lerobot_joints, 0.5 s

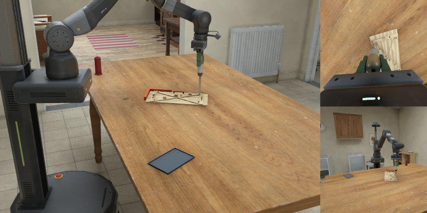R joints -21 63 50 0 67 41, 713 181 942, 1 1 -100, -35 -94 -1, 34. Torso joints 537. Base. Camera 452 -1508 1420, 3 92 -39, 100 -3 0
{"j1.pos": -20.8, "j2.pos": 63.3, "j3.pos": 50.1, "j4.pos": 0.3, "j5.pos": 66.6, "j6.pos": 41.2, "grip.pos": 31, "t1.pos": 537.4, "forward.pos": 0.0, "left.pos": 0.0, "turn_left.pos": 0.0}

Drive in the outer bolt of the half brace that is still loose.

{"j1.pos": -20.8, "j2.pos": 63.8, "j3.pos": 50.4, "j4.pos": 0.2, "j5.pos": 65.9, "j6.pos": 41.2, "grip.pos": 1, "t1.pos": 537.3, "forward.pos": -0.1, "left.pos": -0.1, "turn_left.pos": 0.0}
